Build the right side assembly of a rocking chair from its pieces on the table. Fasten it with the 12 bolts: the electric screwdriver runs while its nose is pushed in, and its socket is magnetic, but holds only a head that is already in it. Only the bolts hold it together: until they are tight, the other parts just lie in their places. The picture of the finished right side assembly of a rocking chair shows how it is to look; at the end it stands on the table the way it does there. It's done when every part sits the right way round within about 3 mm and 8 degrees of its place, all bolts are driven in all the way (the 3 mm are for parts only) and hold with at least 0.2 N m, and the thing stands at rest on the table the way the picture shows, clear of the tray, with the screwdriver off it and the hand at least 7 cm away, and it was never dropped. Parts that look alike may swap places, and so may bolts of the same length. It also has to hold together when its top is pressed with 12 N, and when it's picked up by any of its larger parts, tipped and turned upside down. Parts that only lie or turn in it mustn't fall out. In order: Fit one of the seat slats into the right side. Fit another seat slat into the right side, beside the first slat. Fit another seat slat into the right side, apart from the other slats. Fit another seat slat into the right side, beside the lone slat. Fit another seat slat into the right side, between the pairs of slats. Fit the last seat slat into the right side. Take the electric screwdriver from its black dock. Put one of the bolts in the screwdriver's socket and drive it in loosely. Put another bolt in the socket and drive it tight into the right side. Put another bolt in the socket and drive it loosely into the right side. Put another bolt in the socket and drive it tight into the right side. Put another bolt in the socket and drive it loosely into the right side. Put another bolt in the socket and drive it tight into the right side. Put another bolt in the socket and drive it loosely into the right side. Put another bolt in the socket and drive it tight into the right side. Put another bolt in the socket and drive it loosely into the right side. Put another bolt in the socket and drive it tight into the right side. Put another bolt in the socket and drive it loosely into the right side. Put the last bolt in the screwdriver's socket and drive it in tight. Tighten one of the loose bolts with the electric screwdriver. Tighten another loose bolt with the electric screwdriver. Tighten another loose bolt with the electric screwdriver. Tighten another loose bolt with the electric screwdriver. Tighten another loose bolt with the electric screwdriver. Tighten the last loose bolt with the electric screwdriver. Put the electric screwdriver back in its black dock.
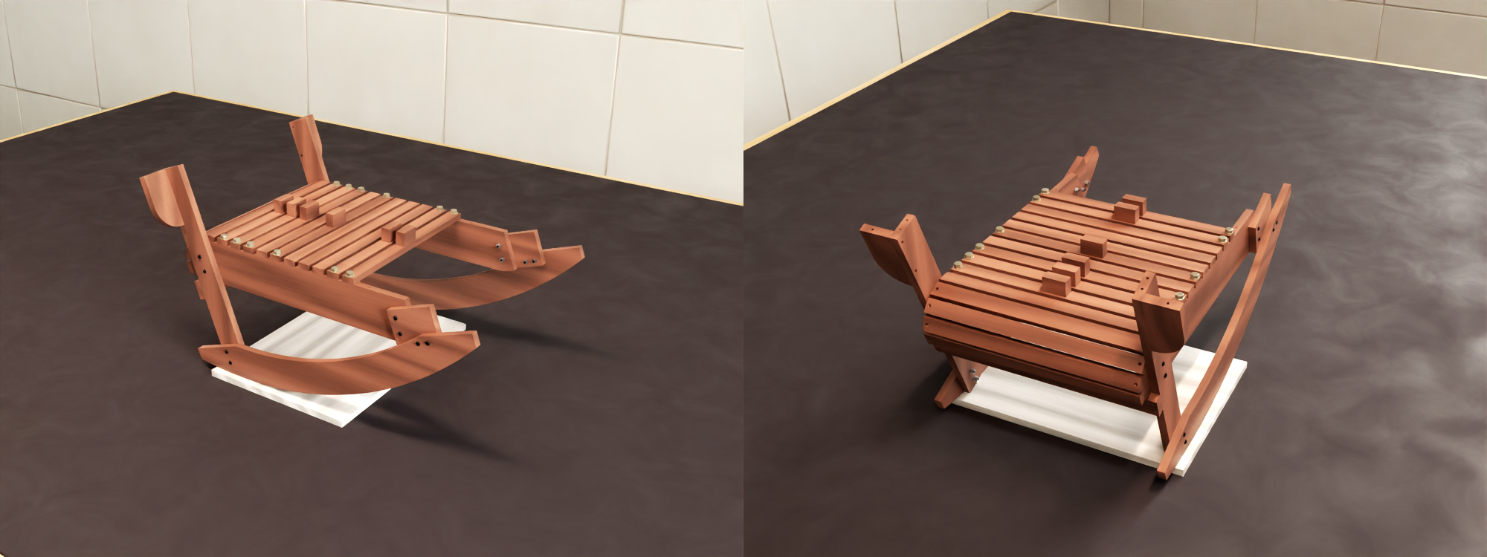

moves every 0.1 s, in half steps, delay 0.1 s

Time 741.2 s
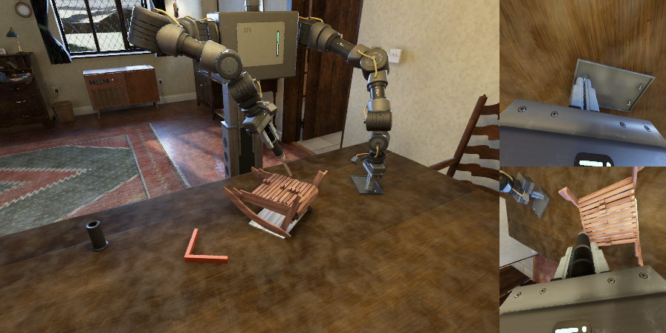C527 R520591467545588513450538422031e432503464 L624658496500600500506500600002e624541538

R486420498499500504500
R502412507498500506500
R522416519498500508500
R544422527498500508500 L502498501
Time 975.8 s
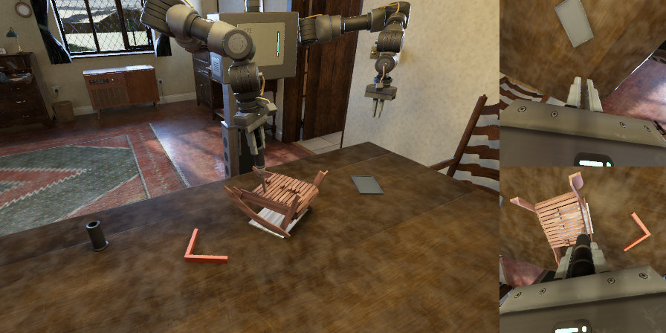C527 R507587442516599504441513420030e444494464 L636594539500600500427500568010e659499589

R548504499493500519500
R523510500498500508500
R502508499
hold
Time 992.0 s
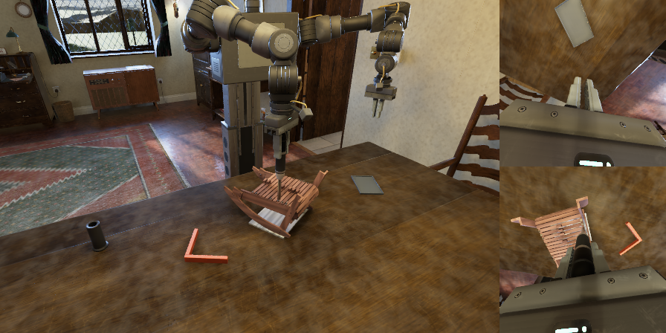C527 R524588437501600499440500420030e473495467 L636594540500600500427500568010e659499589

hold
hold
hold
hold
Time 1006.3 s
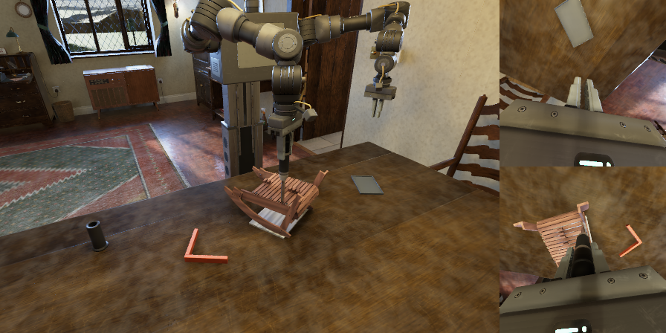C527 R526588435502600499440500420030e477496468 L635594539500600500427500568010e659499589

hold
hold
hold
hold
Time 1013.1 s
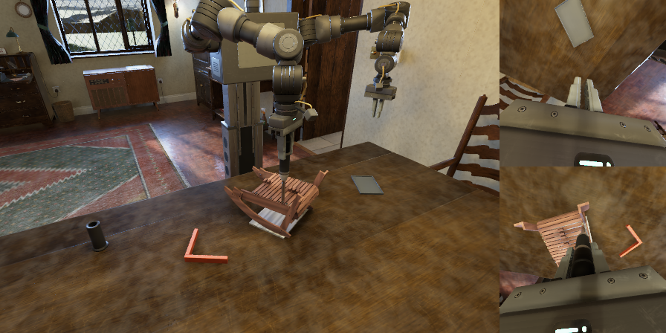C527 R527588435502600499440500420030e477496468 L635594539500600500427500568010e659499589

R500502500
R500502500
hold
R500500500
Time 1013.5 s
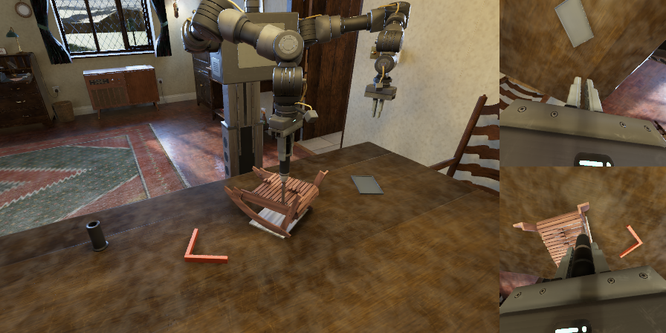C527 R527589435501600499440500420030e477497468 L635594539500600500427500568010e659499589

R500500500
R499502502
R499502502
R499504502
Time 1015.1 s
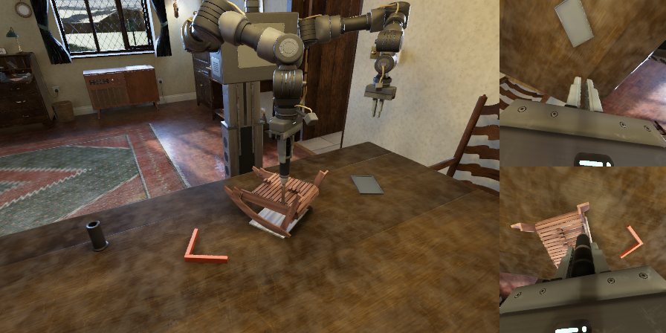C527 R527591435501600499440500420030e478498468 L635594540500600500427500568010e659499589

hold
R500506500
R500506500502500501500
R500508500
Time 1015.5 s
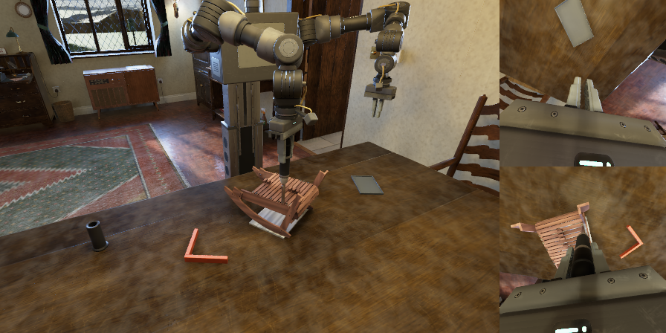C527 R527591435501600499440500420030e478498468 L635594540500600500427500568010e659499589

hold
hold
hold
hold
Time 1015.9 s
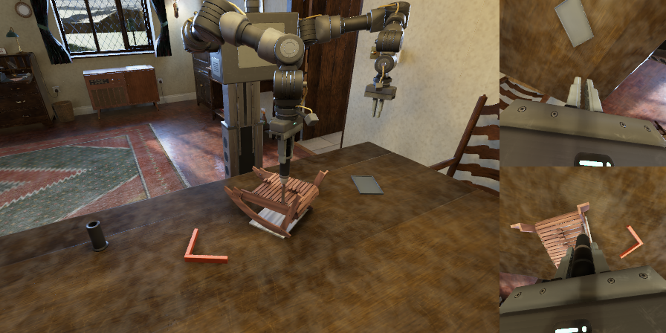C527 R527591435501600499440500420030e478498468 L635594540500600500427500568010e659499589

hold
hold
R498508499
hold
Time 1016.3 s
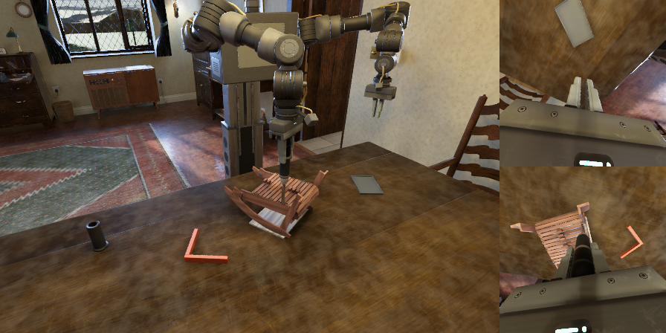C527 R527591435501600499440500420030e478498468 L635594540500600500427500568010e659499589

hold
hold
hold
hold
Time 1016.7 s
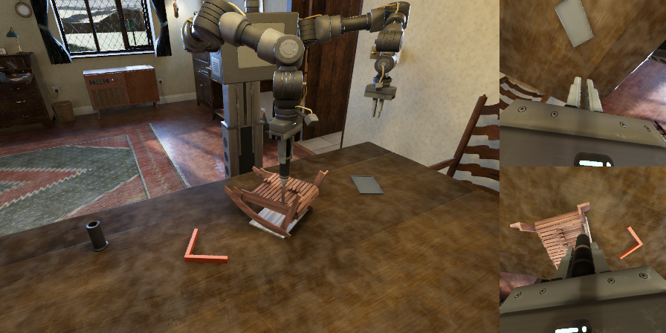C527 R527592435501600499441500419030e478499468 L635594540500600500427500568010e659499589

hold
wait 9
R500502500
R498496499501500498500
R485498496503500488500
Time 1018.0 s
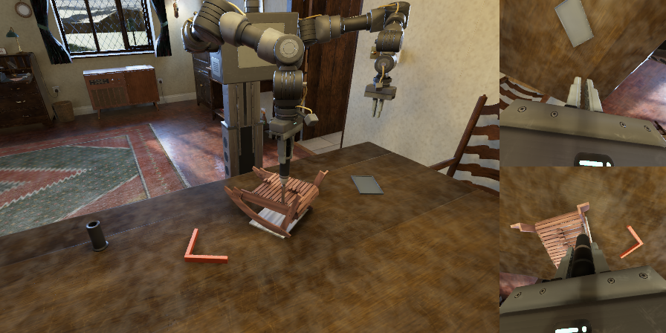C527 R527591435501600499441500420030e478499468 L635594540500600500427500568010e659499589

R467502491509500476500e411500475
R454504485511500468500
R452506485512500466500
R454510487509500467500
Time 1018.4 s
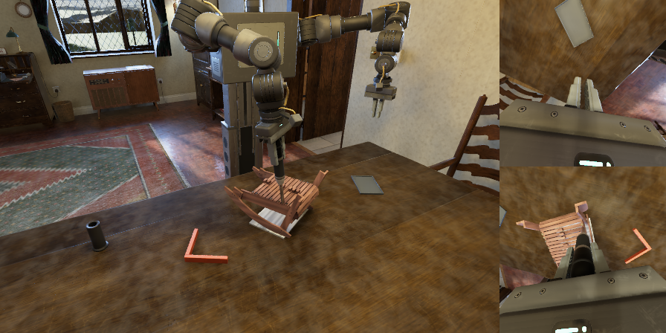C527 R520591433518598504442514420030e463499464 L635594540500600500427500568010e659499589

R458512488509500469500
R459514491509500469500
R461516491510500472500
R472512494507500481500
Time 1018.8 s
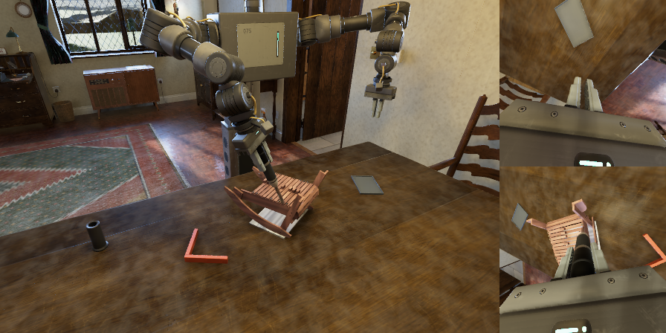C527 R512594430538592510447531421030e441505462 L635594540500600500427500568010e659499589

R488504499
R499496502
R501492502
R498484501
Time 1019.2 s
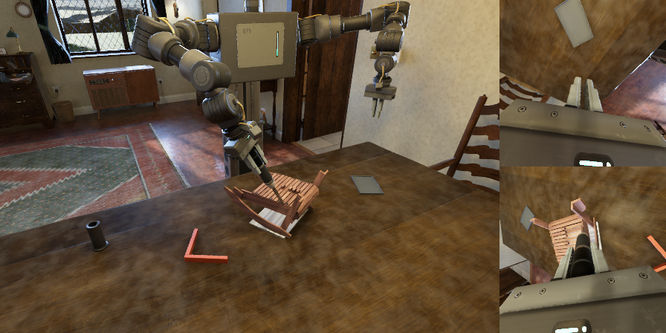C527 R509595429546588512449537422030e435509463 L635594539500600500427500568010e659499589

R496478501500500500500
R506474502496500507500
R523476506495500517500
R545474509492500527500
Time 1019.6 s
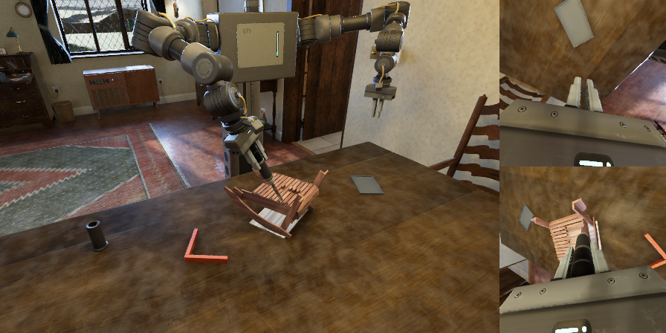C527 R509592430544589512448536422030e435506463 L635594539500600500427500568010e659499589

R556474509491500533500
R560478508488500534500
R560484508488500534500
R556490509490500535500
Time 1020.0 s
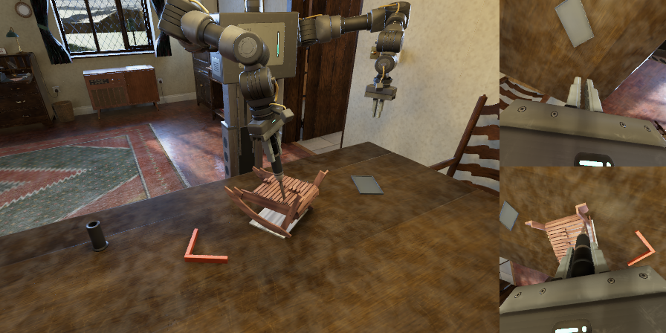C527 R520587431521598505442517420030e455498463 L636594540500600500427500568010e659499589

R551496510491500533500
R538504506492500523500
R522510504
R504510501
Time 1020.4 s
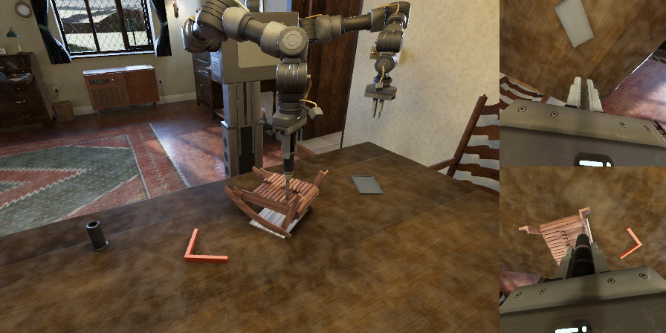C527 R529587433502600500441501420030e481496469 L636594539500600500427500568010e659499589

R496504499500500500500
hold
hold
hold
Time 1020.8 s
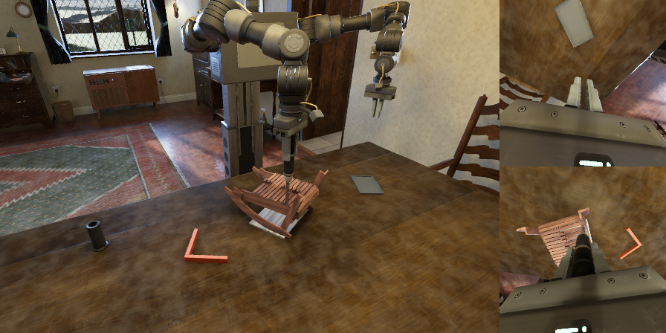C527 R530588432501600499440500420030e482497470 L635594539500600500427500568010e659499589

hold
hold
hold
hold
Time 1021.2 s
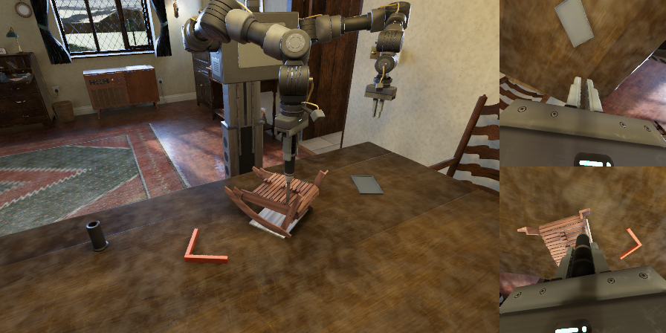C527 R530588433501600499441500420030e482497470 L636594540500600500427500568010e659499589

hold
hold
hold
hold
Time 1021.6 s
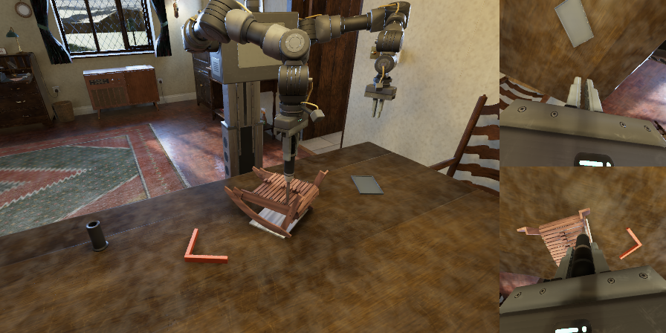C527 R530588433501600499440500420030e482497470 L636594540500600500427500568010e659499589

hold
hold
hold
hold
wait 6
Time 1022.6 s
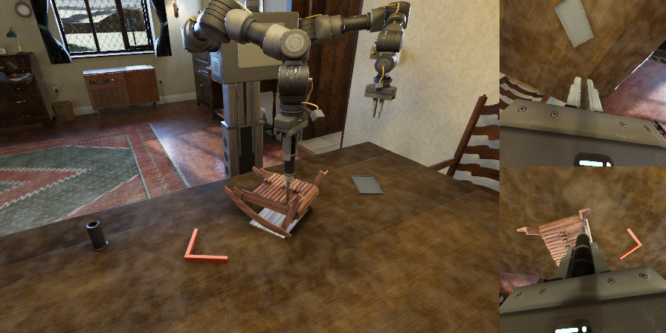C527 R530588433501600499440500420030e482497470 L635594539500600500427500568010e659499589

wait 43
R500498500
R501500498
R500502500
R499504502
R499502502
hold
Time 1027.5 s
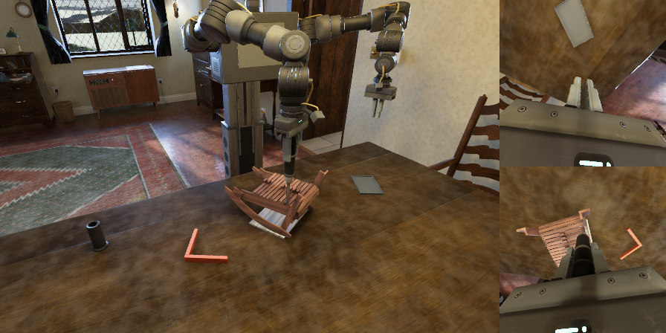C527 R530589432501600499441500420030e483498470 L636594539500600500427500568010e659499589

R500500500
R500502500
R500502500
R500504500
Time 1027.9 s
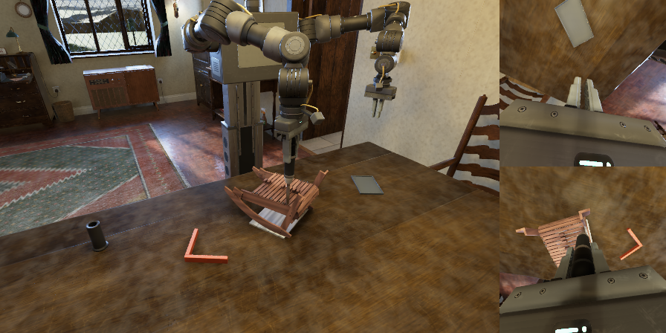C527 R530590432501600499440500420030e483499470 L635594540500600500427500568010e659499589

R500504500
R500506500
R500510500
R500510500
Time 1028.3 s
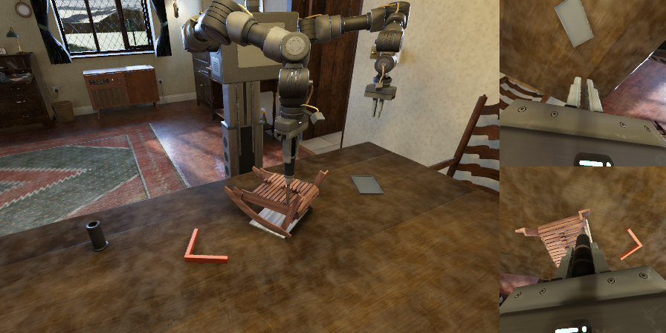C527 R530590432501600499440500420030e483499470 L635594540500600500427500568010e659499589

R500510500
hold
R500508500
hold
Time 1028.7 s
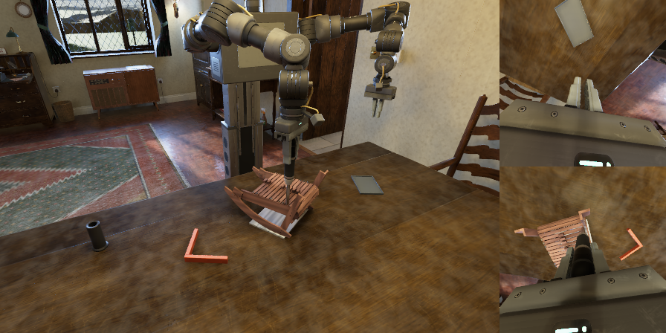C527 R530591432501600499441500420030e483499470 L635594540500600500427500568010e659499589

hold
hold
R500508500
hold
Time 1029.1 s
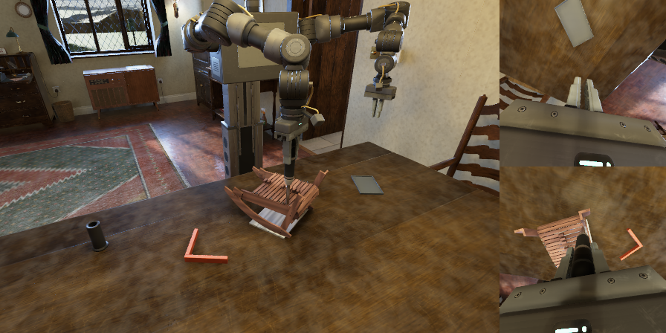C527 R530591433501600499441500420030e484500470 L635594540500600500427500568010e659499589

hold
hold
hold
hold
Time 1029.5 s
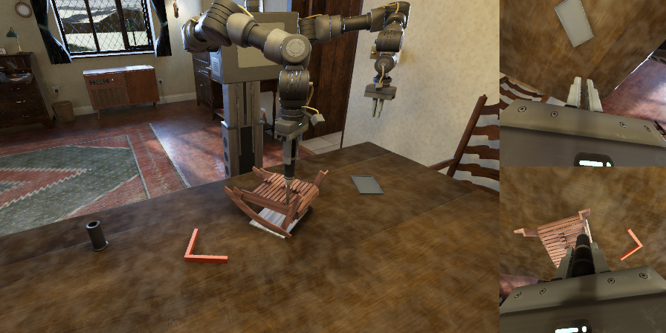C527 R530591433501600499441500420030e484500470 L635594540500600500427500568010e659499589

R500508500
hold
hold
hold
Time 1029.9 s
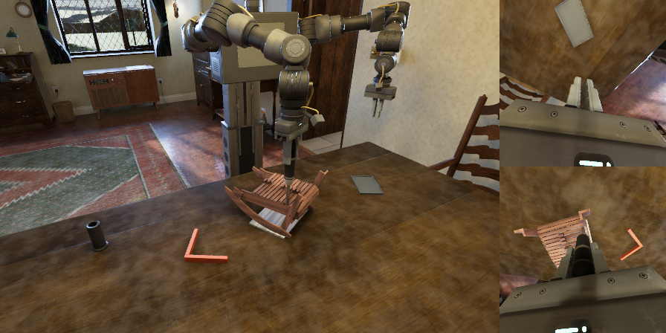C527 R530591433501600499441500420030e484500470 L635594540500600500427500568010e659499589

hold
hold
hold
hold
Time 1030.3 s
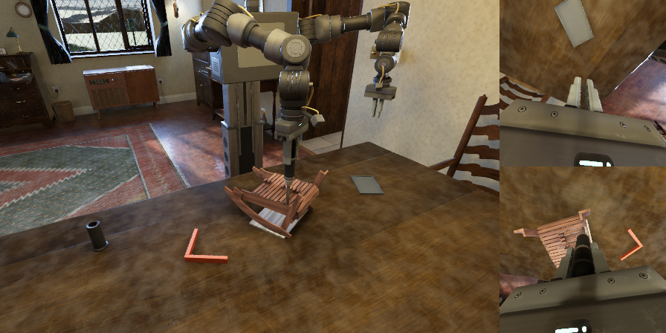C527 R530591433501600499441500420030e484500470 L635594540500600500427500568010e659499589

hold
hold
hold
hold
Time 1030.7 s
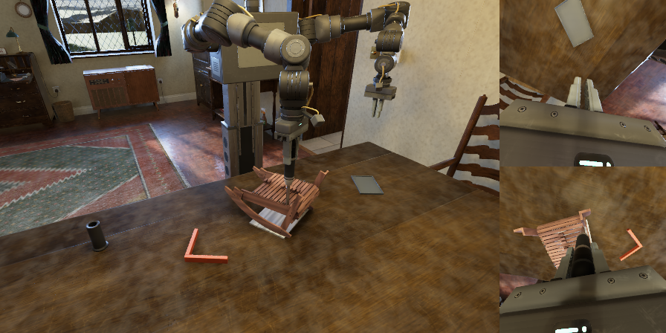C527 R530591433501600499441500419030e484500470 L635594540500600500427500568010e659499589

hold
hold
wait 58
R500502500
R498498499
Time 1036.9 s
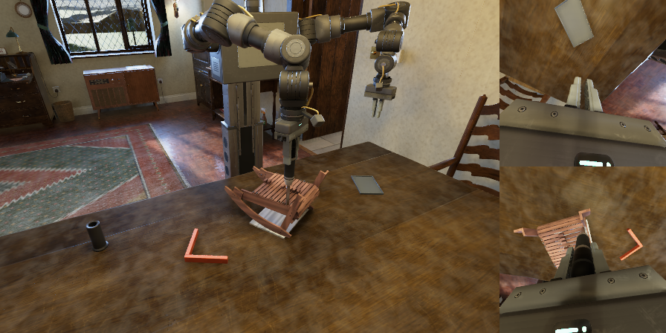C527 R530591433501600499441500420030e484500470 L635594540500600500427500568010e659499589

R483500495504500487500
R467502491509500476500
R456504488512500466500
R451506488512500466500
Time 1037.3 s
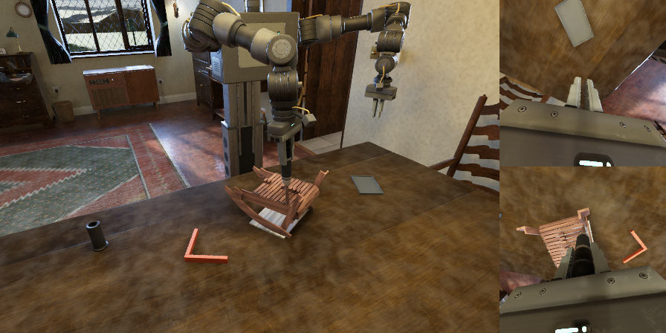C527 R526591431511599502441509420030e474499467 L636594540500600500427500568010e659499589

R453508489512500466500
R455510490511500470500
R457512490511500470500
R459514491510500472500
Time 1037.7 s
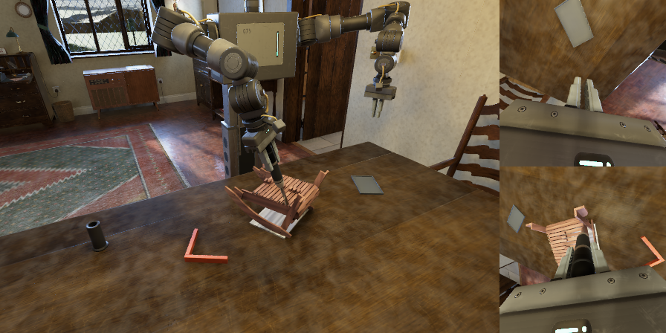C527 R517593429536593509446529421030e450504462 L635594539500600500427500568010e659499589

R471508492507500481500
hold
R500496500
R504492501
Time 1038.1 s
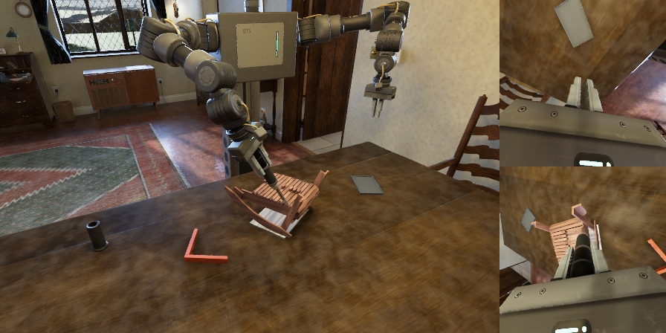C527 R512595427546588513450538423030e439510462 L635594539500600500427500568010e659499589

R500484500
R494478498
R487470496
R484462498e486470504
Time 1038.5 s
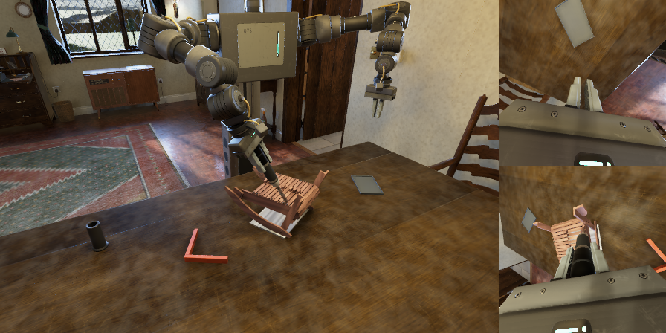C527 R512592427546588513449537422030e438508462 L636594540500600500427500568010e659499589

R488442499499500502500
R491426502498500506500
R468428502497500510500
R435448503497500512500
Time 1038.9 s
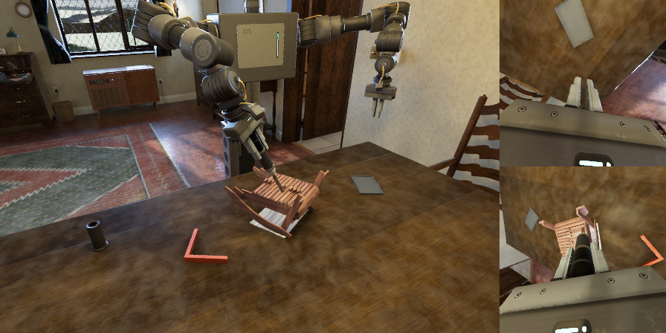C527 R509580426543589512448535422030e436500464 L635594539500600500427500568010e659499589

R405476496497500512500
R392498493497500510500
R388510493497500510500
R391512494497500510500
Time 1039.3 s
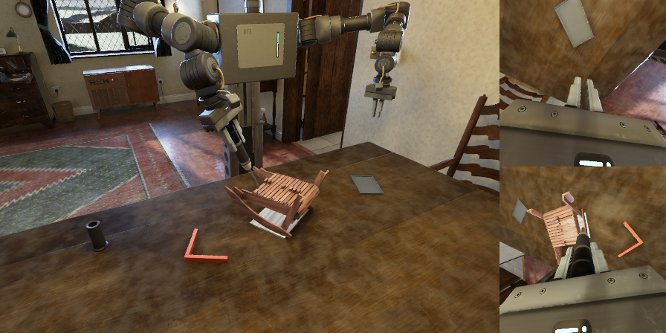C527 R490576426536593510445529422030e427493466 L635594540500600500427500568010e659499589

R395510496497500510500e444504515
R395510497497500510500
R395508497497500510500e445514518
R392510499497500510500
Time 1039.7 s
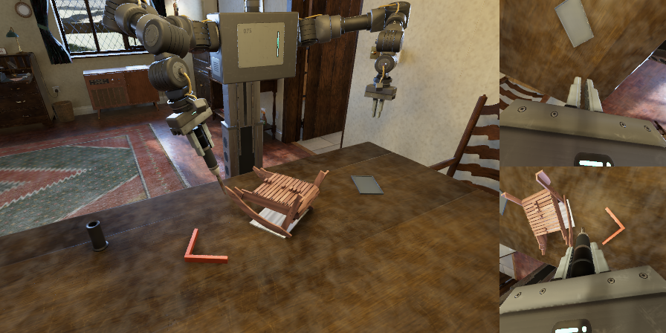C527 R471578425531595508444525421030e415494470 L636594539500600500427500568010e659499589

R393510497497500510500
R393508495497500510500
R395508497497500510500e460514518
R392508499497500510500
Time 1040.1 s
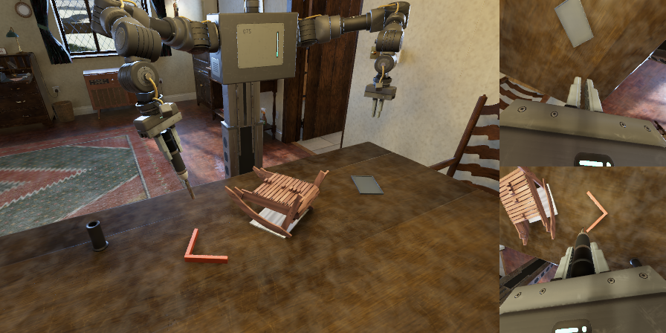C527 R446581424523597506442519420030e405495474 L635594539500600500427500568010e659499589

R394512499497500510500
R395514496497500510500
R395514496497500512500
R395512496497500512500
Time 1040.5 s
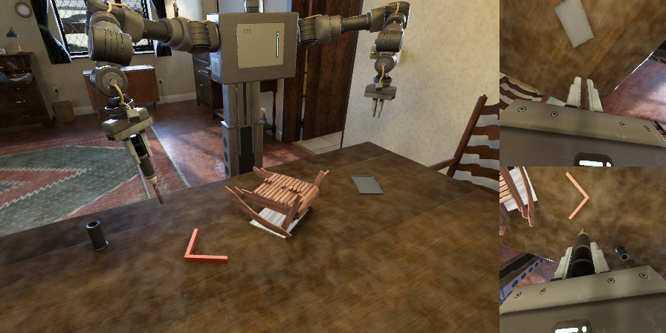C527 R424584424517599504441513420030e397498478 L635594539500600500427500568010e659499589

R395512497497500510500
R393514497497500510500
R393514497497500510500
R390512498497500512500
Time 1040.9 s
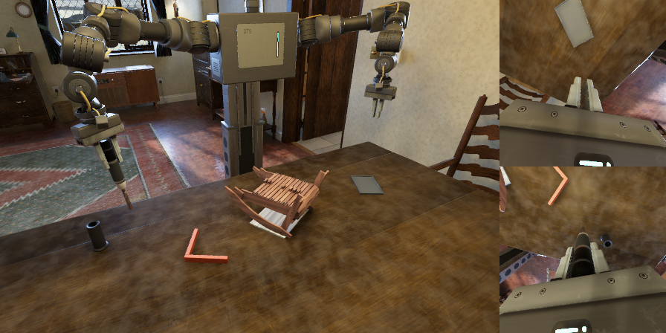C527 R405587423511599502441508420030e393500481 L635594539500600500427500568010e659499589

R397512498497500512500
R405512496497500510500e497528497
R428516497498500508500
R451524499
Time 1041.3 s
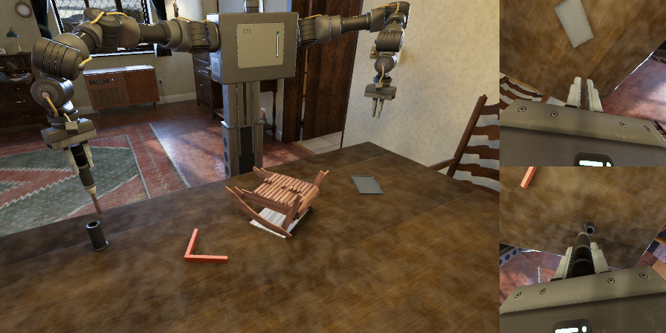C527 R383590422504600500441502420030e391504481 L635594539500600500427500568010e659499589

R476526497499500504500
R492524498
R500514500
hold
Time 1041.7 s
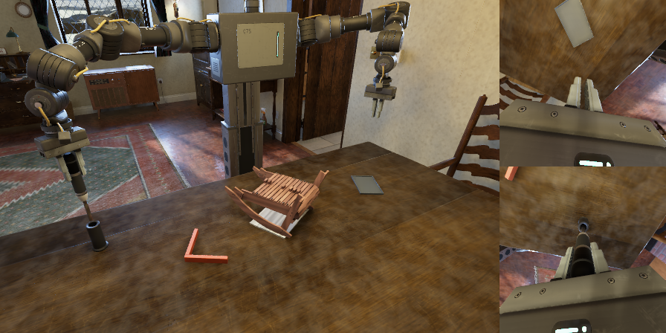C527 R376596422501600500440501420030e393508480 L635594539500600500427500568010e659499589

hold
R502496501
hold
hold
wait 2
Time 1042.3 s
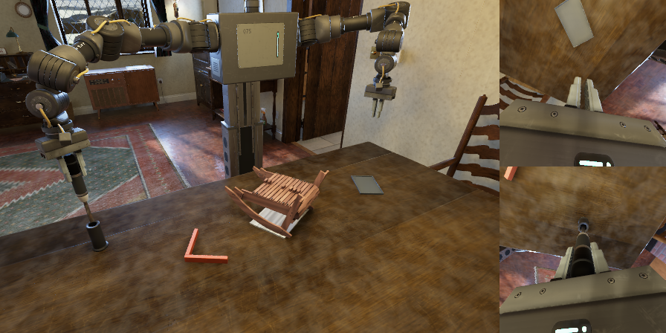C527 R376596422501600500440500420030e393509480 L635594539500600500427500568010e659499589

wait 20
R500506500
R498518499
R500534500e502530499
R501550502 Le500498500
R501560502e505544495
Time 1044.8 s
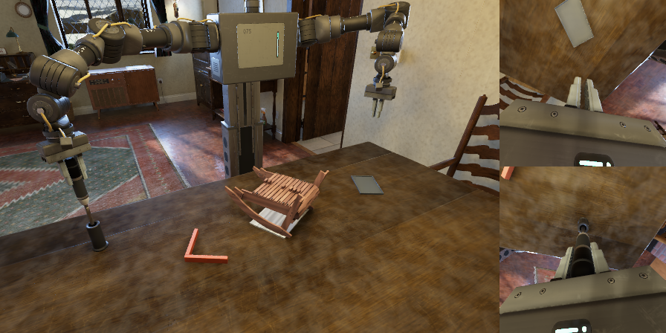C527 R376600422501600500440500420030e393512479 L635594539500600500427500568010e659500589

R502560499498500499500
R498562501
R501548498
R499538502
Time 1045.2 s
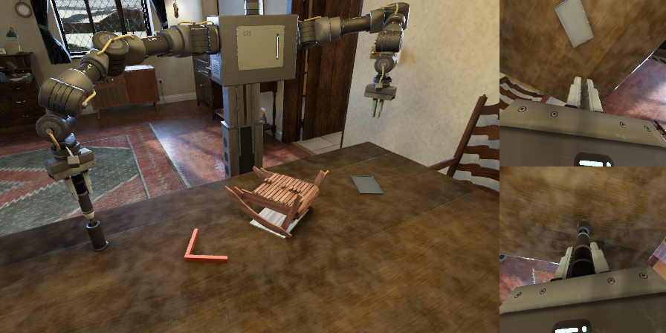C527 R376613422501600499440500420030e395521478 L635594539500600500427500568010e659500590

R499526502e519522493
R499516502
R502514501
R499510502
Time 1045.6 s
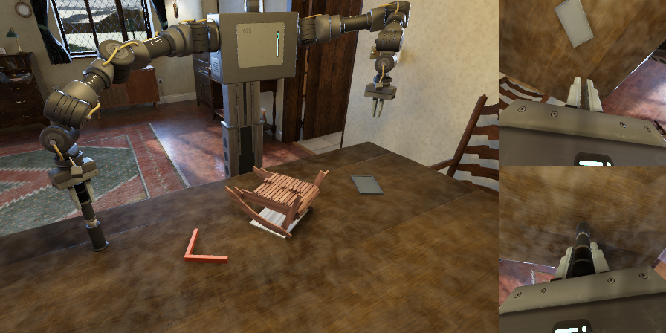C527 R376620422501600499440500420030e398526477 L635594539500600500427500568010e659499589

R500504500500500500530
hold
hold
hold
